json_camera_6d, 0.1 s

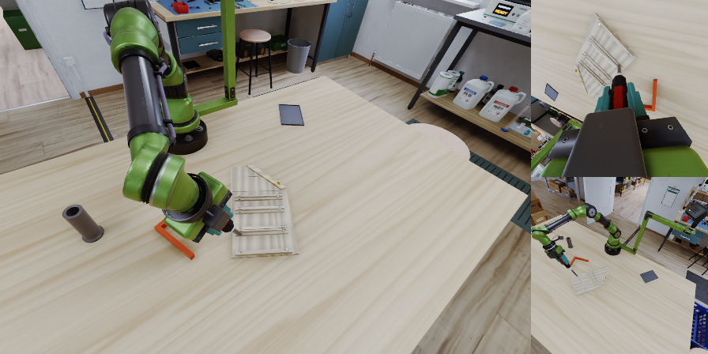R -89 84 467, 15 38 91, -54 80 -25, 28. Camera 584, 8 -66 -74
{"arm": {"position": [-0.089, 0.084, 0.467], "rotation": [0.829, 0.454, -0.327, -0.539, 0.804, -0.250], "gripper": 0.028}}

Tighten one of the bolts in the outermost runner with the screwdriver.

{"arm": {"position": [-0.074, 0.075, 0.458], "rotation": [0.829, 0.452, -0.328, -0.552, 0.754, -0.355], "gripper": 0.000}}
